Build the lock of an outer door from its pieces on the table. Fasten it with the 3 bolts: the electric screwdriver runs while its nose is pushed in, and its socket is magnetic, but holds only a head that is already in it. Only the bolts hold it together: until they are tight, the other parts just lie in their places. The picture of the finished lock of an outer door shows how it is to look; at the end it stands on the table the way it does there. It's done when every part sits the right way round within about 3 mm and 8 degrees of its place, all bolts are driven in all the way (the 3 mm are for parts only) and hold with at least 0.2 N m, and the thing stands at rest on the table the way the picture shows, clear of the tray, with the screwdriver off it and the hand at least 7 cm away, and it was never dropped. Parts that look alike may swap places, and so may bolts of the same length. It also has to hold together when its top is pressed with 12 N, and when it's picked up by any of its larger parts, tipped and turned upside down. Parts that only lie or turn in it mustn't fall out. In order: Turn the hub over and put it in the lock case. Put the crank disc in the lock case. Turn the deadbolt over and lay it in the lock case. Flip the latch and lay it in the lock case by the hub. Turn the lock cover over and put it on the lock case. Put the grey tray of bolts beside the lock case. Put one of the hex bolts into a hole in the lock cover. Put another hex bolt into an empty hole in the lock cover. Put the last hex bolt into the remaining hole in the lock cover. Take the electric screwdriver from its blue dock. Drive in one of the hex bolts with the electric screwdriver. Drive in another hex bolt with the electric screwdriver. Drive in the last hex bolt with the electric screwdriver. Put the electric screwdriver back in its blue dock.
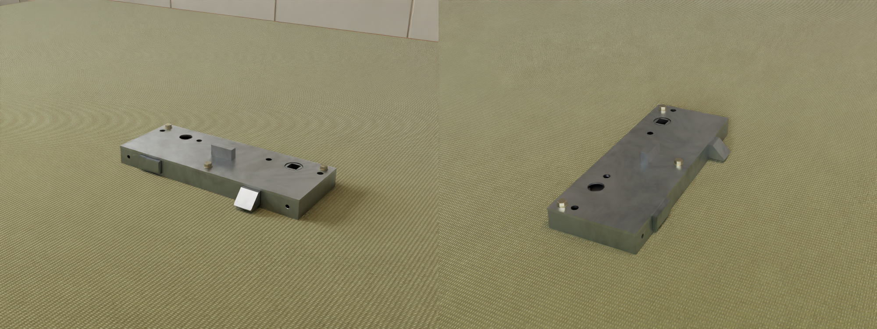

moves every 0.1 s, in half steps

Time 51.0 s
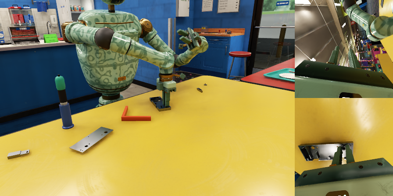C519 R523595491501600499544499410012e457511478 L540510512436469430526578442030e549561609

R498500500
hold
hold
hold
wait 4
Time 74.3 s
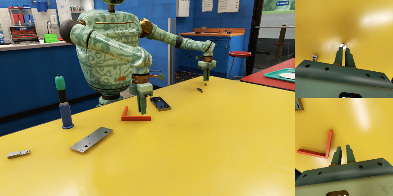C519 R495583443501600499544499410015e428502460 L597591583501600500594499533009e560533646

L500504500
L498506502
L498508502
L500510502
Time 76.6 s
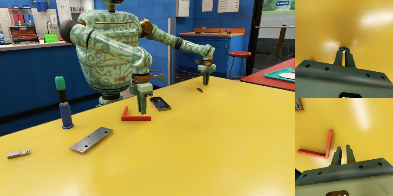C519 R495583443501600499544499410015e428502460 L596597584501600500594499533009e559536645

L500496502500500502497
hold
L498498500500500500497
hold
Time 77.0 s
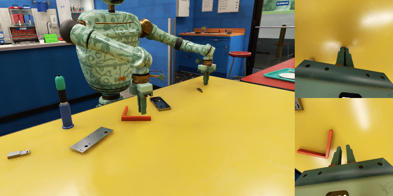C519 R495583443501600499544499410015e428502460 L596597584501600501594499533002e560535645

hold
L500500500500500500507
hold
hold
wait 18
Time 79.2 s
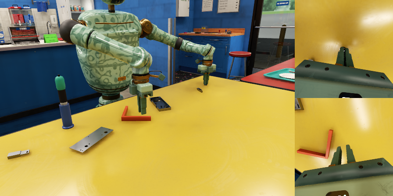C519 R495583443501600499544499410015e428502460 L596597584501600501594499533003e560536645

L500498502500500500490
L500492500
L498486500
L494476496500502500500
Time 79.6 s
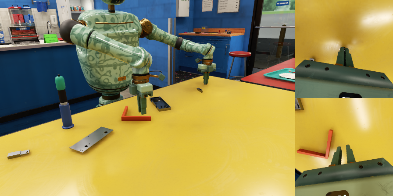C519 R495583443501600499544499410015e428502460 L596595583501600501594499533002e560535645

L488468492500506500500
L476466480500514500500
L462468468500522500500
L446474458500530500500
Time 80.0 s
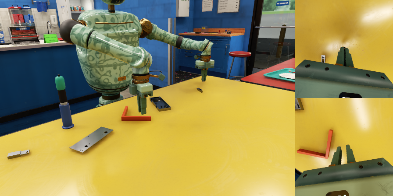C519 R495583443501600499544499410015e428502460 L590589578501600500598499521002e561533645

L438480452500534500500
L434484448500536502500
L434486446500536502500
L436488446500536502500
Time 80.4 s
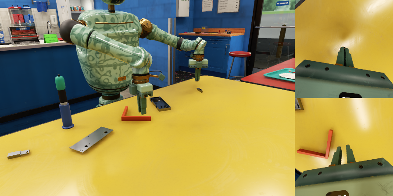C519 R495583443501600499544499410015e428502460 L576585567501600500600499494002e562536639

L436492448500536500500
L438492448500536500500e500528452
L438492448500536502500
L438494448500536502500
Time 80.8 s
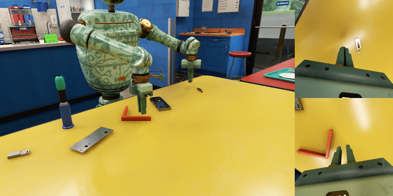C519 R495583443501600499544499410015e428502460 L563584556500600500595500468002e563541628

L436498446498536500500
L436500446498536500500
L438502448500536500500
L438502450500536500500e488524436
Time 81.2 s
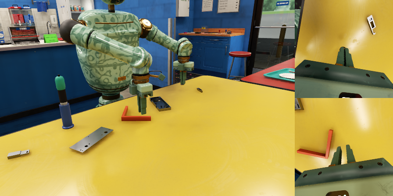C519 R495583443501600499544499410015e428502460 L550584545501600500583500444002e562544615

L436504448498536500500
L436506448498536500500
L438506450500536500500
L436508450500536500500e472522436
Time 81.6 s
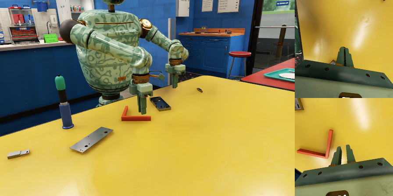C519 R495583443501600499544499410015e428502460 L537586534501600500565500424002e559549601

L436512448498536500500
L436516446498536500500e470516436
L438518446500536500500
L442518450500534500500
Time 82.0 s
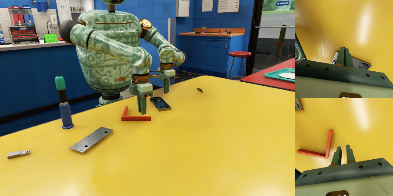C519 R495583443501600499544499410015e428503460 L524589522501600500542500409002e552553587

L446516456498532500500
L458512468498524500500
L474508482498514500500
L488504492498506502500
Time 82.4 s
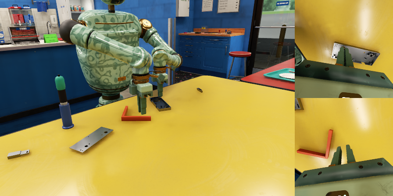C519 R495583443501600499544499410015e428502460 L516592516501600499528499404002e545555580

hold
L498500500500500500500
hold
hold
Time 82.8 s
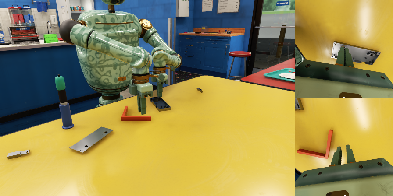C519 R495583443501600499544499410015e428502460 L516592516500600499527499404002e544556579

L500498502
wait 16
L500500500
L500502500500502500500
L498504500
L498506500
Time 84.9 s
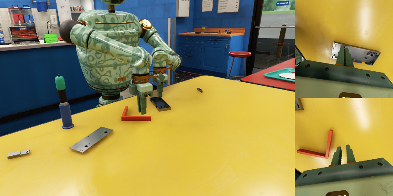C519 R495583443501600499544499410015e428502460 L516593516500600499527499404002e544556579

L498508500
L498508502
L498508502
L500508500
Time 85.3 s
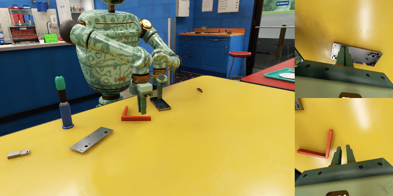C519 R495583443501600499544499410015e428502460 L516594516500600499527499404002e543557580

L500498500
hold
hold
hold
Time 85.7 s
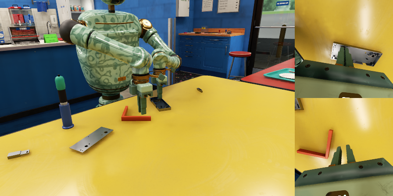C519 R495583443501600499544499410015e428502460 L516594516500600499527499404002e543557580

hold
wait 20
L500500500502502500500
L500502498
L500506498500500500500
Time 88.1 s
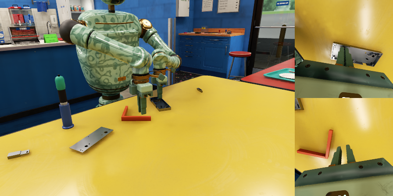C519 R495583443501600499544499410015e428502460 L516594516500600500526500403002e543557579

L498508500
L498508500
L498508500
L500508500
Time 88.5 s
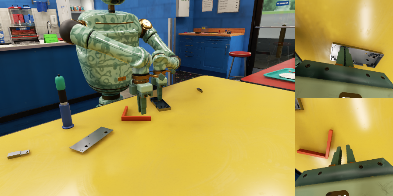C519 R495583443501600499544499410015e428502460 L516596515500600500526500403002e542558580

L500506502
L500498502
hold
hold
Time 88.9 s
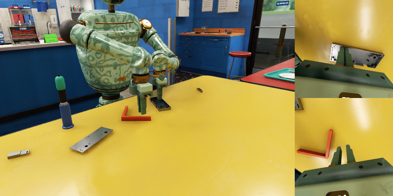C519 R495583443501600499544499410015e428502460 L516597515500600500526500403002e542558580

L500500500
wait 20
L500500502
L500500504
L500500506
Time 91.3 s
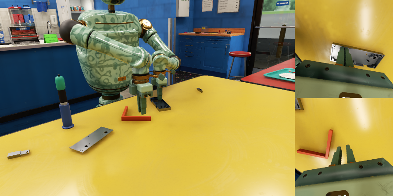C519 R495583443501600499544499410015e428502460 L516597516500600500526500403002e542558580

L498500506
L498500504
hold
L500502502
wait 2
L500500502
hold
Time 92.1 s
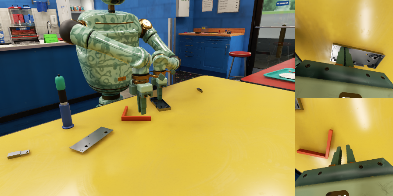C519 R495583443501600499544499410015e428502460 L516597516500600500526500403002e542559581

hold
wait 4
Le556432488
hold
hold
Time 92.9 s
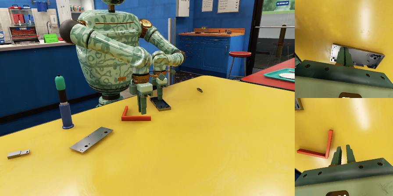C519 R495583443501600499544499410015e428502460 L516597516500600500526500403002e549550579

L498500502
hold
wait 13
L498500502500500500515
L498500502500500500505
